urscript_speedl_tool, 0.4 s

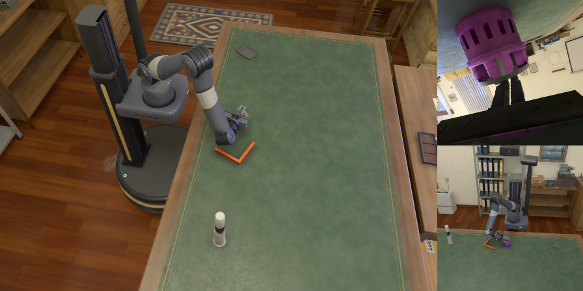R 114 1119 1038, 38 21 90, -91 -7 40, 6. Base. Camera 1205, 0 80 59, 100 0 0

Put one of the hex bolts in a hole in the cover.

speedl(in_tool([0.005, -0.001, 0.001, 0.00, 0.00, 0.00]), a=5)
rq_move(255)
set_base([0.000, 0.000, 0.000])
